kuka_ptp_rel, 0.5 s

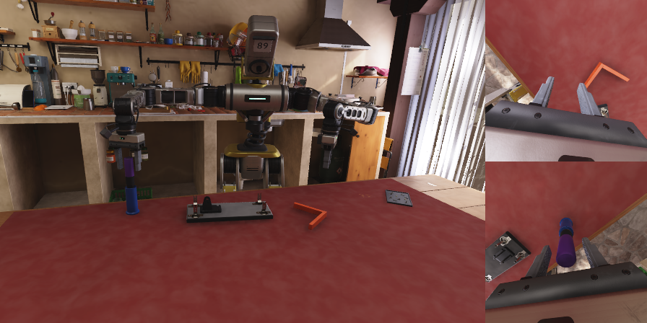R joints 93 68 -96 73 -88 87 21, 470 -481 939, 0 0 -100, -27 -96 0, 60. L joints 68 63 -68 119 83 -97 118, 379 261 933, 0 0 -100, 90 -43 0, 46. Torso joints 403. Base. Camera 1499 -140 1274, -96 6 -29, 5 100 3

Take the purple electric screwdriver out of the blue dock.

R: PTP_REL {A1 -3.16, A2 -0.39, A3 -0.61, A4 -0.71, A5 -0.06, A6 -3.70, A7 -0.32}
